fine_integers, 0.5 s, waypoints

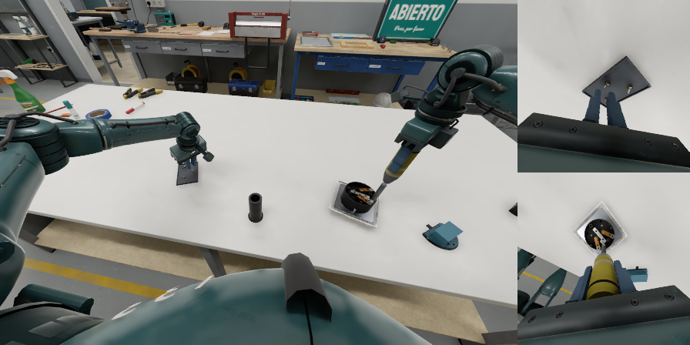R 499 -262 215, -1 0 -100, 70 -71 0, 37. L 573 365 40, 19 29 -94, -83 55 0, 13. Base. Camera 109 15 520, 69 13 -71, 18 -98 0
49939,-26210,21504,-29038,-11952,91,3676,57271,36526,4040,-13357,24883,2366,1259,0,0,0

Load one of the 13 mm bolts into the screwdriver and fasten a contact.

49908,-26095,21399,-29075,-11968,185,0,57253,36528,4057,-13356,24881,2362,1258,0,0,0
